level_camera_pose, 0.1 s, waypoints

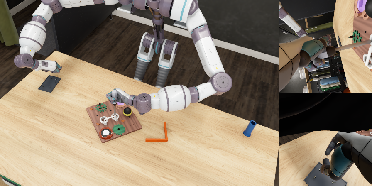R -513 1286 1400, 3 90 43, 100 -5 4, 3, tips 24 41 133, 27 75 135, 9 55 93. L -144 1212 1071, -92 33 -23, 28 13 -95, 0, tips 84 -118 98, 31 -42 81, 7 -45 71. Base. Camera 2149, 4 72 69, 100 -5 0
R372821600503590543600495504003t500500500i500500500m500500500 L464803518408533477528513405000t500500500i500500500m500500500 B500500500

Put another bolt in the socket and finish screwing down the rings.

R368828602497595531597495524003t500501500 L464803518408533478528513405000i500497497m501496497
